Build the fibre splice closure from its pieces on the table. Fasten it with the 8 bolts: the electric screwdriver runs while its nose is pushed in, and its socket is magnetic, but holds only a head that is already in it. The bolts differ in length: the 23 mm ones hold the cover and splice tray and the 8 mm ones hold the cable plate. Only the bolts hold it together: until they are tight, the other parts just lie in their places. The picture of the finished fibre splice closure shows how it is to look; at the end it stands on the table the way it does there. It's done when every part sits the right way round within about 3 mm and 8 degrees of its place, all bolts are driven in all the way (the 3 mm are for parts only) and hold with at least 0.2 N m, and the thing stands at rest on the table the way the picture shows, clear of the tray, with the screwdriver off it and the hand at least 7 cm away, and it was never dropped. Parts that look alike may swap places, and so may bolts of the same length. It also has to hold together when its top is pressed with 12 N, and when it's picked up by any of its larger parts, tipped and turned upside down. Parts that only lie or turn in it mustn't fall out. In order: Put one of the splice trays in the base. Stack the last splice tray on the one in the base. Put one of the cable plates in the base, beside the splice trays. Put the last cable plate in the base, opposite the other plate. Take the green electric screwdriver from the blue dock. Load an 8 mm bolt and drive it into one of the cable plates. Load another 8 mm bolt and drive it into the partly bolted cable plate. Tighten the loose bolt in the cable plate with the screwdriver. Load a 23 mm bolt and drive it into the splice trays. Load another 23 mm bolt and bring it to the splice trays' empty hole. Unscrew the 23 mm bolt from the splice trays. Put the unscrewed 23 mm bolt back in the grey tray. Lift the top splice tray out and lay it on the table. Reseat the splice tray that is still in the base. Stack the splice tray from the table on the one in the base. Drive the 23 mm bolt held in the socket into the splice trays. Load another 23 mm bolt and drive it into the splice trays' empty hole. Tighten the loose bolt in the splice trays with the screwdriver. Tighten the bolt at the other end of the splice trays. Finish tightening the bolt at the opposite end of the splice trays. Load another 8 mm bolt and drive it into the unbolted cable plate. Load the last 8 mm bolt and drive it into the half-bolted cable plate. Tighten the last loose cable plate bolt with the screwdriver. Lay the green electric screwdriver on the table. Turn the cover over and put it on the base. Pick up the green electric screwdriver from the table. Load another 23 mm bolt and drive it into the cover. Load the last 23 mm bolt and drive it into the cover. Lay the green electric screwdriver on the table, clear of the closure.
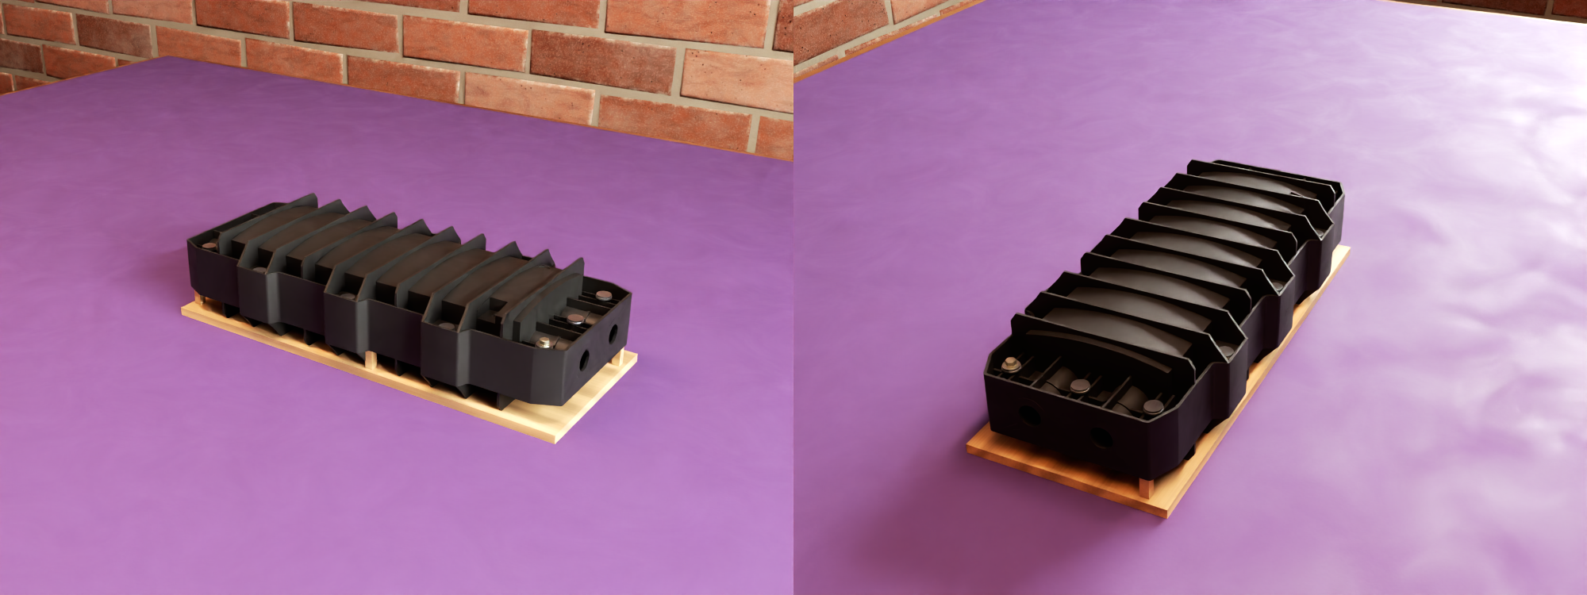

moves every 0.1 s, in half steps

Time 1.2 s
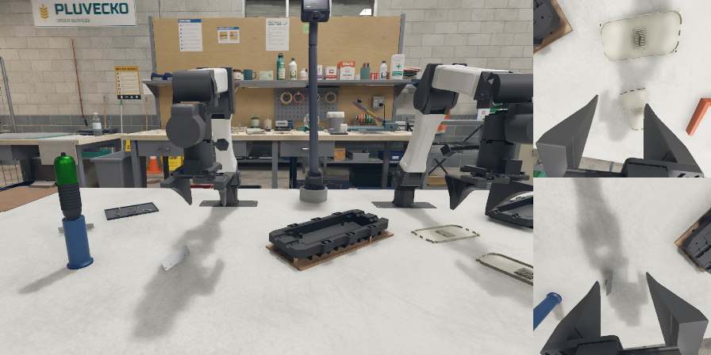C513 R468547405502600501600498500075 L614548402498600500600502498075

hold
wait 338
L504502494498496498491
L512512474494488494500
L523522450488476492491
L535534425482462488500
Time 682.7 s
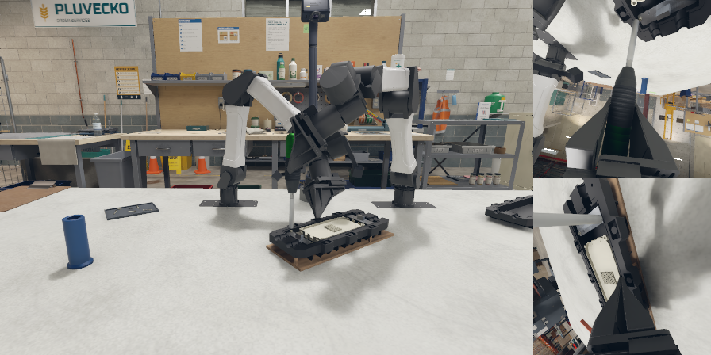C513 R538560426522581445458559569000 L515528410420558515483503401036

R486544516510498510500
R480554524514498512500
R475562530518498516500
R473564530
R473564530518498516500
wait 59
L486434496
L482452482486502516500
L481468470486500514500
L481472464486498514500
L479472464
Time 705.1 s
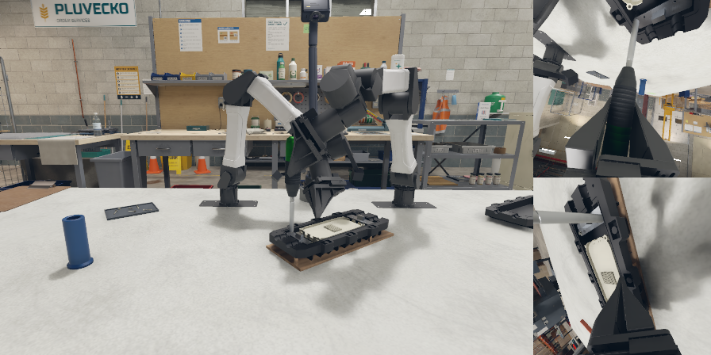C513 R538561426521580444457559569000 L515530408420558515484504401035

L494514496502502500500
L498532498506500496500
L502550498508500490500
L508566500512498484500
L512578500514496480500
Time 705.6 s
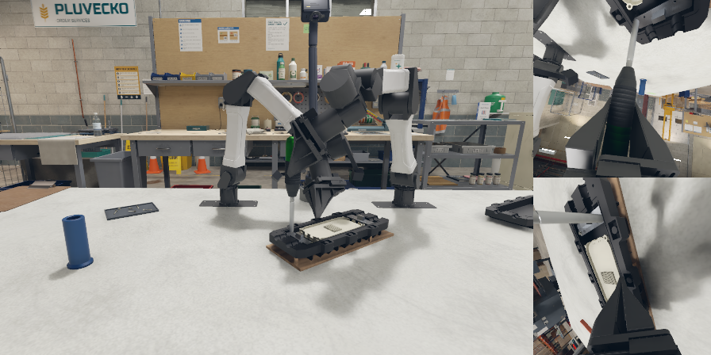C513 R538561426521580444457559569000 L515530408420559515484504401035

L516588502516496476500
L520592504518496476500
L520594504
L522592504518496474500
hold
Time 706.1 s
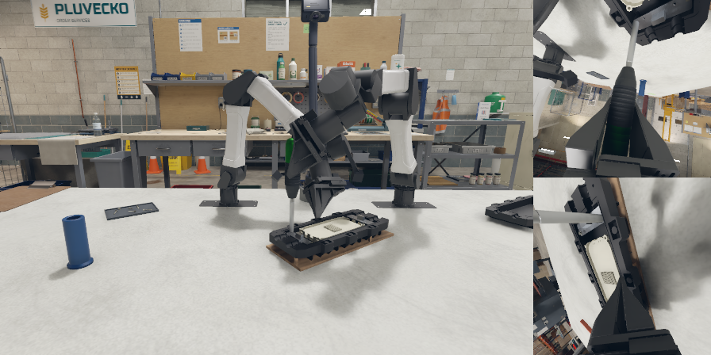C513 R538561426521580444457559569000 L515531408421559515484505401035

hold
L522592506
hold
hold
hold
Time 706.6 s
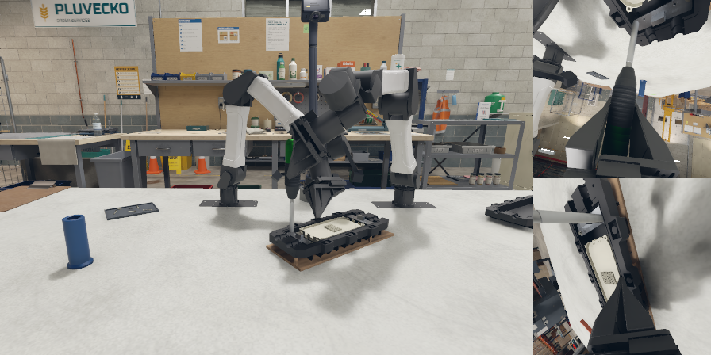C513 R538561426521580444457559569000 L515531408421559515484505401035

hold
hold
hold
hold
hold
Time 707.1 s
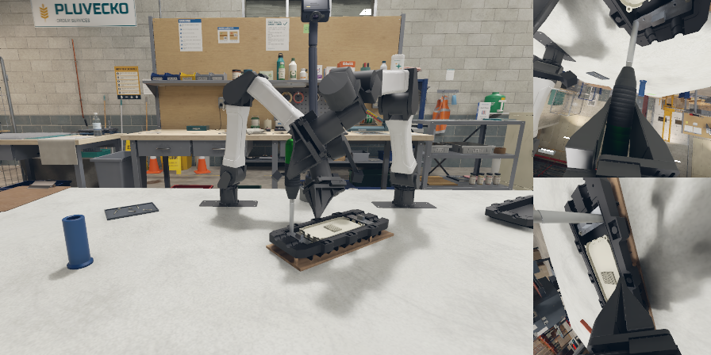C513 R538561426521580444457559569000 L515532408421559515484505401035

hold
L522592506
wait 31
L520570504514496480500
L514532502506498490500
L508492500500500500500
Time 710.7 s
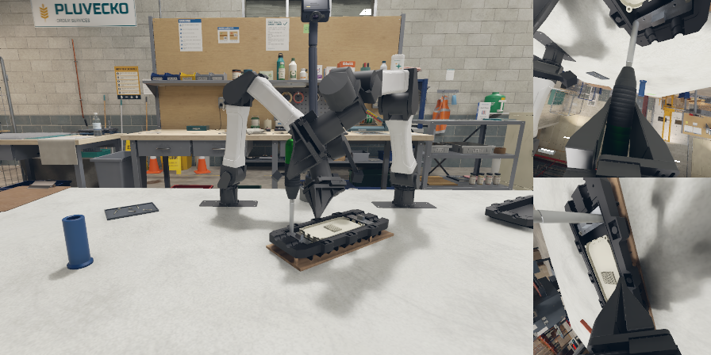C513 R538561426521580444457559568000 L515531408421559515484505401035

L502458502492502508500
L496428504488502516500
L488406504482504522500
L486388504479506528500
L484374504475506532500
L486364506473508534500
L486360506
L490362506
L492368506473506530500
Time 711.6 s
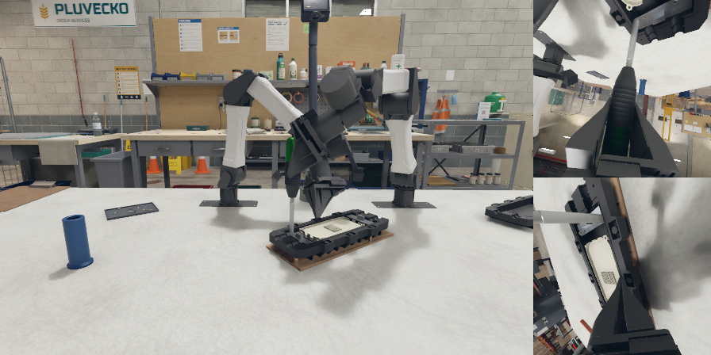C513 R538561426521580444457559568000 L515529408420558515484504401035

L496372508475504528500
L498374508476504526500
L498378508
hold
hold
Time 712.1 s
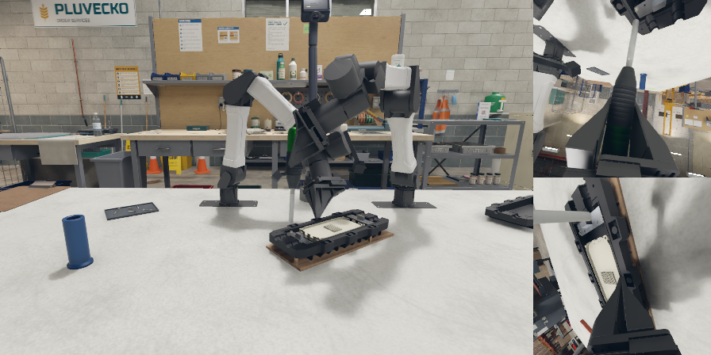C513 R538561426521580444457559568000 L515524409418556513484500401035

hold
hold
hold
hold
hold
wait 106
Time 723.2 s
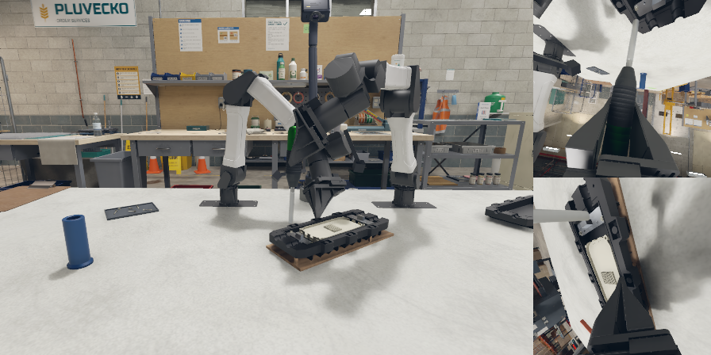C513 R538561426521580444457559568000 L515524409418556513484500401035

hold
hold
hold
hold
hold
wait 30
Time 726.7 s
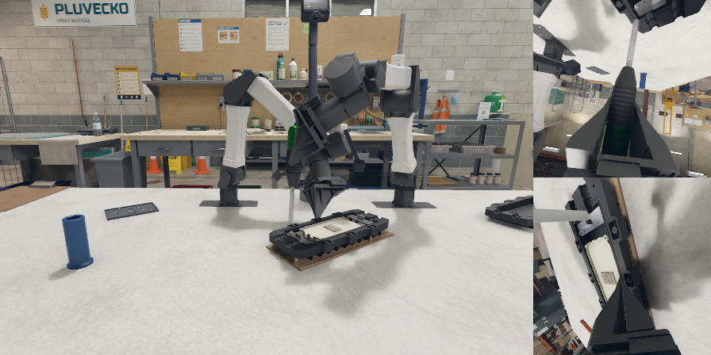C513 R538561426521580444457559568000 L515523409418556513484500401035

hold
hold
hold
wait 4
R475556528 L494426504486504518500
R476528520514498512500 L490446504492504514500
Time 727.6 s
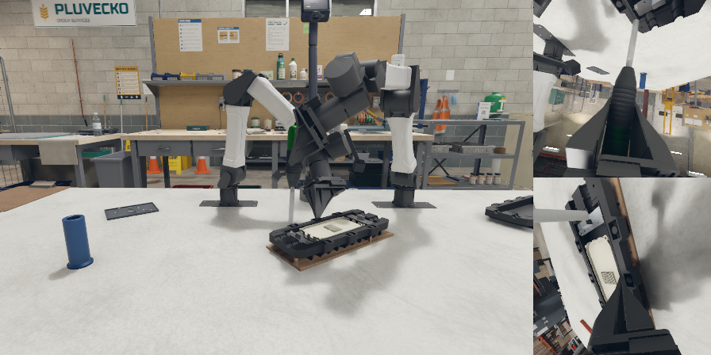C513 R538561426521580444457559568000 L515523409418556513484500401035

R476496508508498510506 L486466504498506508500
R478470502502500510500 L484466504500506508500
R476450496500500508506 L482462502
R466440493504502508500 L480460498
R450442489508504508504 L480462498496506512500
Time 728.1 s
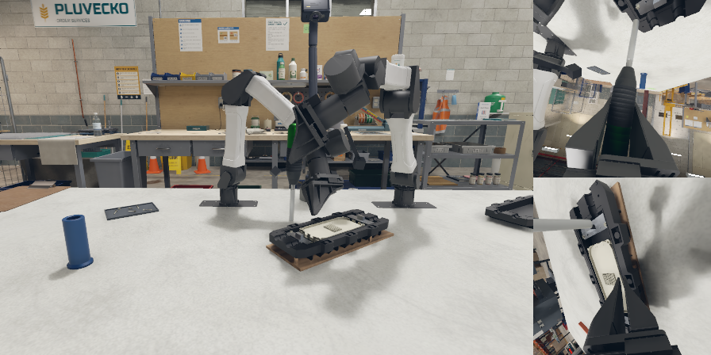C513 R535557425517581444456558569010 L515522409419557514484501401035

R422458485512510512500
R388482484516516518500
R364500488518520524500
R350510491520524524500
R344516503522524526500 L480466498494506514500
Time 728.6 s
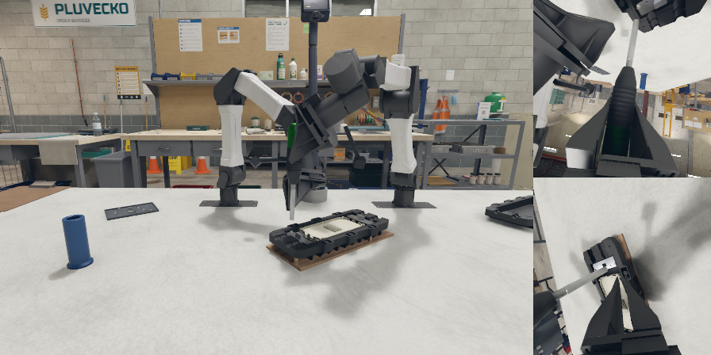C513 R516554420503584446463551578010 L515522409419557514484502401035

R342518515526526526505
R343516527526526524500 L478464498
R345512535528526523497 L476456498496504518500
R345512549528528521500 L474422502497502530500
R349512559530528521500 L470384507503500546500
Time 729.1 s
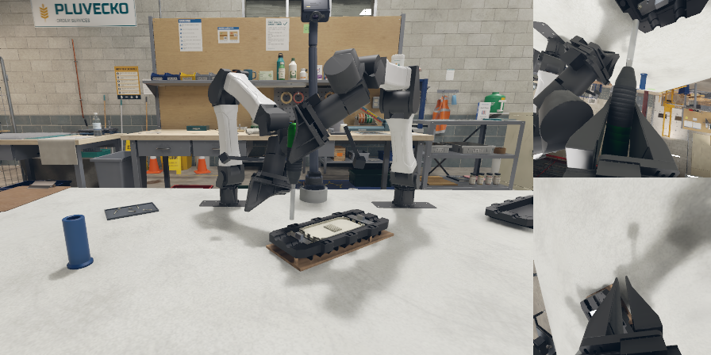C513 R489555421483589457476538589012 L515522409419556514485503401035

R355512571532528519500 L462354515515498560500
R361514579536528517500 L457330529529500571500
R366512590536530515500 L475318546541504573500
R374510598538532513500 L493312558545508571500
R382510608538532509500 L513330564539512561500
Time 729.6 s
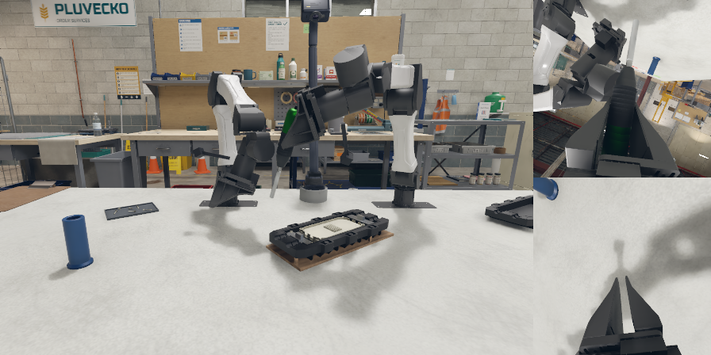C513 R464556432468592477495523597012 L511511412407531519489526404035

R392510618540532507500 L525358562529514549500
R406512620538534501500 L525386552
R418514613536536495500 L521412538501512528500
R429508577530542485500 L518428526494510522500
R429502535520550476500 L514434520
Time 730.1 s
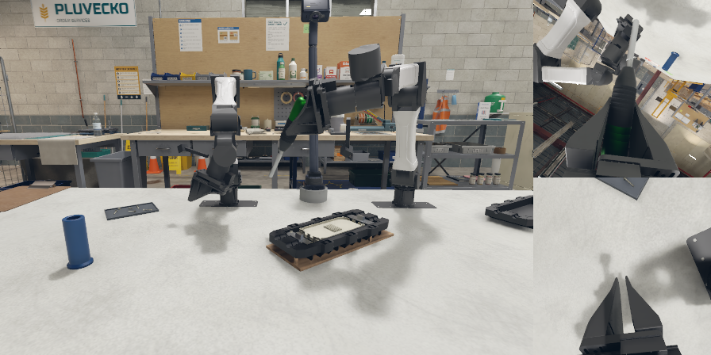C513 R446558449466594501522507597012 L513505417405519524484539409035

R418496489505556468500 L512434518486506518500
R403490448489560468500
R383488436479560470500
R369496448478558474500
R363504468478554476500
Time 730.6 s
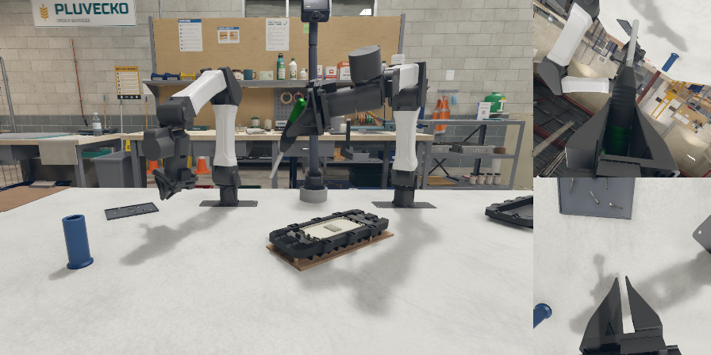C513 R427556446481598509559503581012 L514506417405519525484540410035

R360510483478550480500
R362514502476546484500
R362516512476542488500
R364518524476540490500
R365518532476538494500
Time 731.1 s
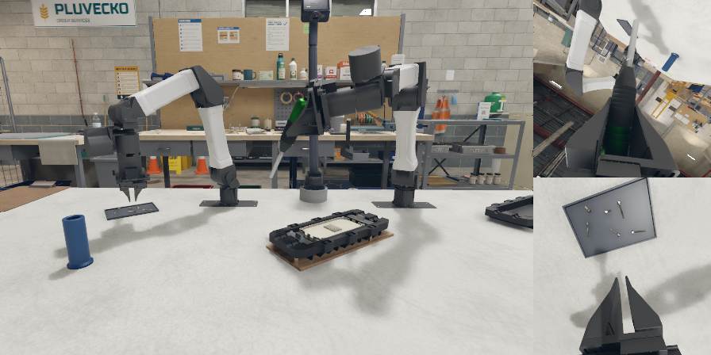C513 R399558451494600503585504552012 L514506417405519525484540410035

R369520540478534496500
R377522546480532500500
R397526544482526502500
R419530537486520502500
R454536527492512498500
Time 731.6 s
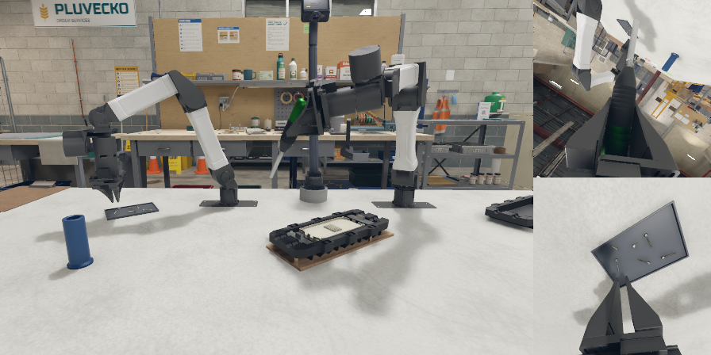C513 R381562462495600497595505532012 L514506417405519525484540410035

R480540516496506494500
R492534506
R494526498496498496500
hold
hold
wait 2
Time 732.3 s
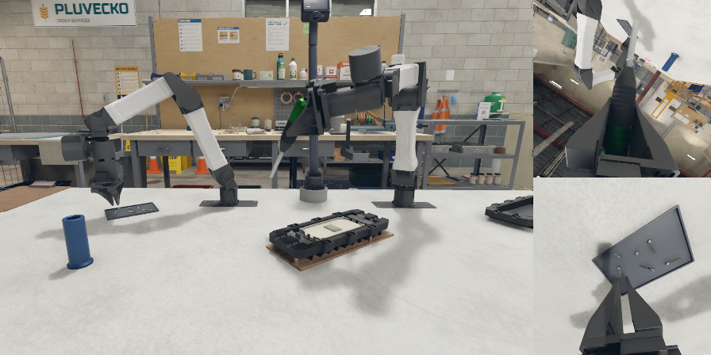C513 R380565464497600497595503530012 L514506417405519525484540410035

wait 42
R490522496500500502500
R484530494502504506500
R482540494504506508500
R486548496
R492552506
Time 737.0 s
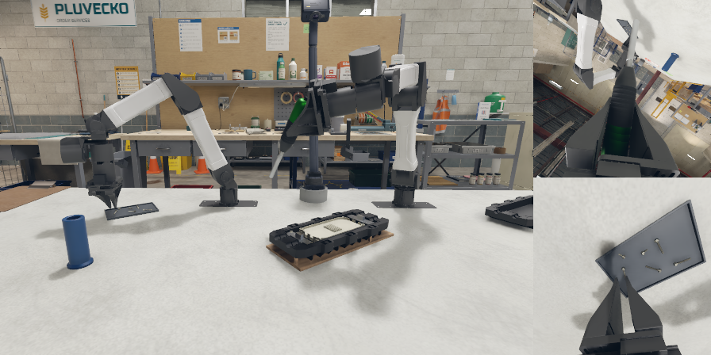C513 R378568463494600497595506529012 L514506417405519525484540410035

R498550512504504500500
R500542512504502498500
R502536512
R502530508504502498500
L510430516
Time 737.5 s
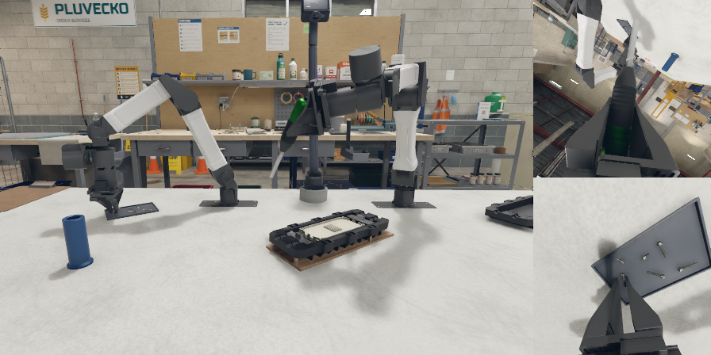C513 R378571464495600497596506529012 L514506417405519525484540410035

R502524508
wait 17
R502524508504502498497
hold
R498522506504502498497
hold
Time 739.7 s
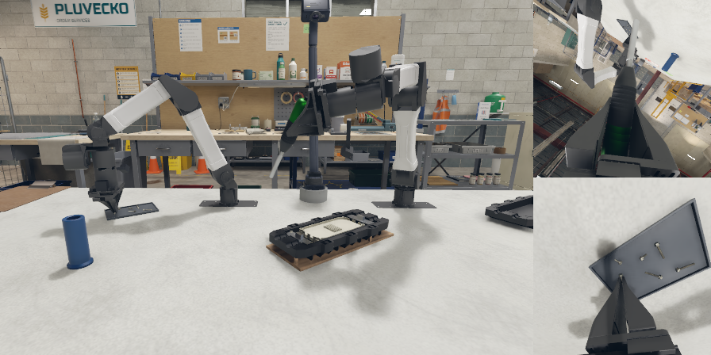C513 R379571464496600497596505528003 L514506417405519524484540410035

R496522506504502500497
hold
hold
hold
hold
R496522506504502500506
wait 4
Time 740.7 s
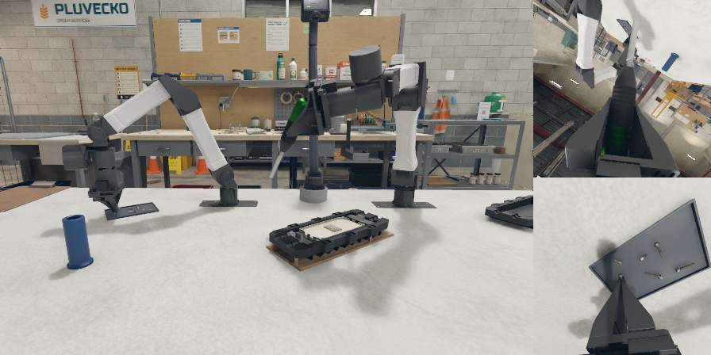C513 R379571464496600498596505528002 L514506417405519524484540410035

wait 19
R498506502500502500500
R504478492496502500500
R510456488494504498500
R518442484492508496500
R528432477488516494500
R543428463484528494500
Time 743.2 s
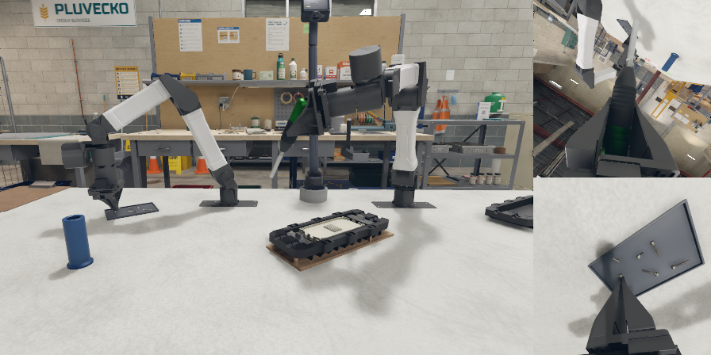C513 R380569464498600497596503528002 L514506417405519524485540410035

R571440447480540488500
R605464434478552478500
R631482426479562468500
R651496423481568460500
R667500427485570452500
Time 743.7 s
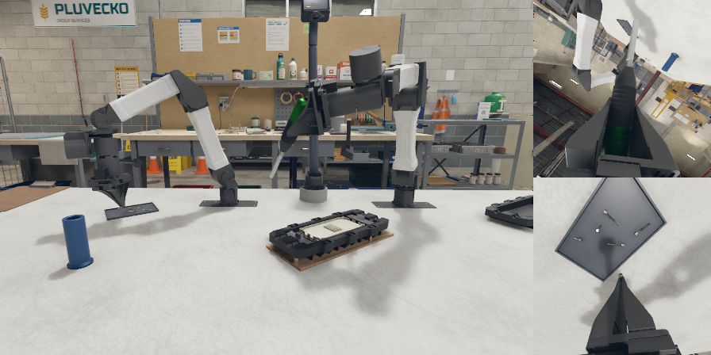C513 R394564453505599486600496504002 L514506417405519524485540410035

R671496429491570450500
R669484433495570448500
R667478439499572448500
R669474447503572446500
R671470455509572442500
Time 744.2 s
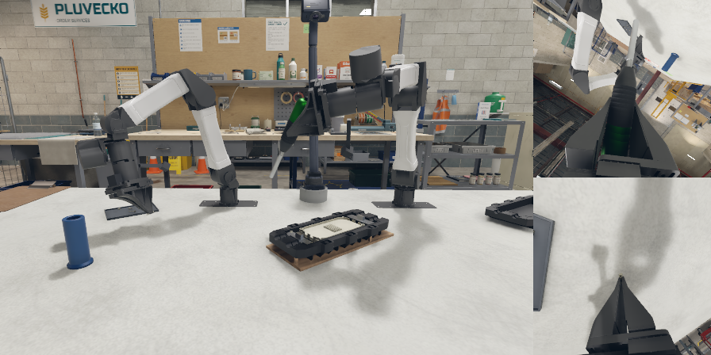C513 R420564441524595478591470471002 L514506417405519524485540410035

R671466459513572440500
R671458461519572438500
R671452465525572434500
R669446467533572433500
R667440473541572431500
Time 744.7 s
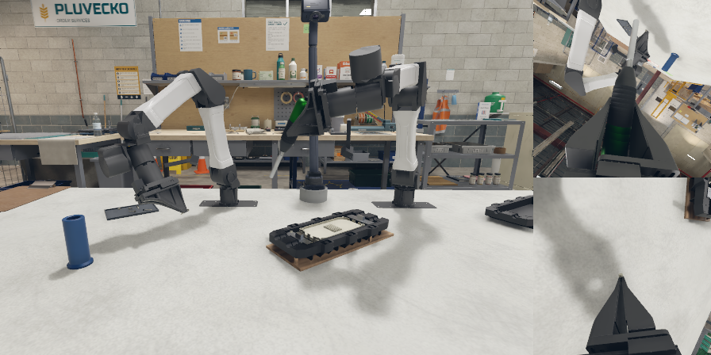C513 R448561435545586475562450440002 L514506417405519524485540410035

R664438479549572429500
R660434485557572427500
R654432489567572425500
R646430495575570423500
R636432498585568424500
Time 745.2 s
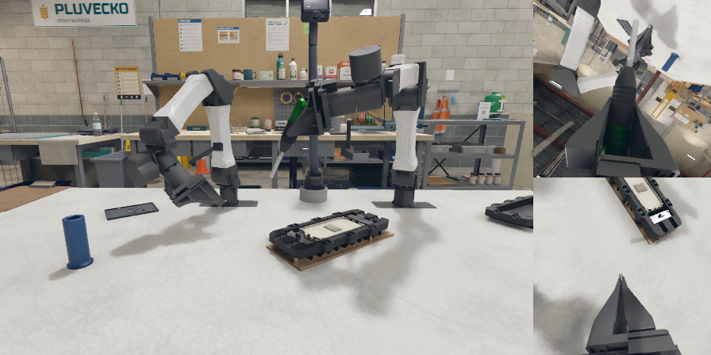C513 R475553432567571479518457411002 L514506417405519524485540410035

R626434506591564428500
R616440516597558432500
R602446522595548438500
R588452526589538448500
R570458523575528459500
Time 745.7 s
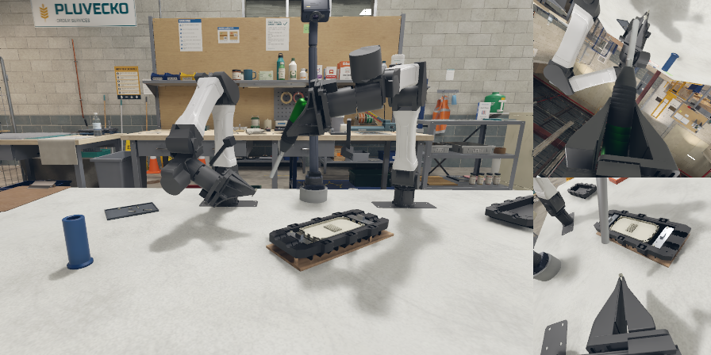C513 R495545436585552489485504401002 L514506417405519524485540410035

R554462521557518471500
R538464513534510481500
R524462502514504490500
R514466498502502494500
R508472496
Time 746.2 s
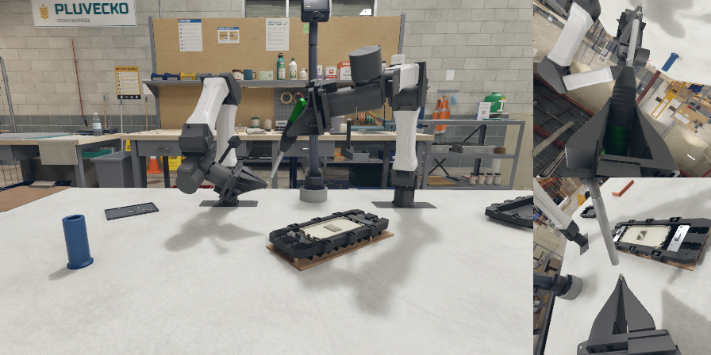C513 R502541438589545494481524405002 L514506418405519524485540410035

hold
hold
hold
hold
R504480496498500498500
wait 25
R502480494498502496500 L508430514
R500478482494504492500 L502432508486504518500
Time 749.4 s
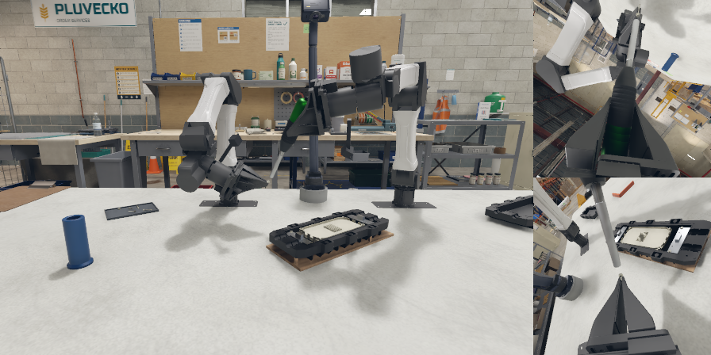C513 R503540438589545494481524405002 L514506418405519524485540410035

R499476472488508486500 L496436500488502518500
R500474476490508484500 L496436498484504518500
R500476482494506486500 L496438498480504520500
hold
R500486492
